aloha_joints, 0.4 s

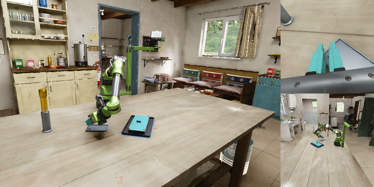R joints 12 57 -19 77 -54 108 -72, 303 -260 51, -78 -24 -57, -29 96 0, 13. Camera 1120 -569 438, -76 60 -25, 61 79 3
[0.206, 1.003, -0.337, 1.349, -0.950, 1.890, -1.260, 0.14]

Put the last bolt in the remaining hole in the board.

[0.217, 1.044, -0.324, 1.340, -0.928, 1.851, -1.222, 0.14]
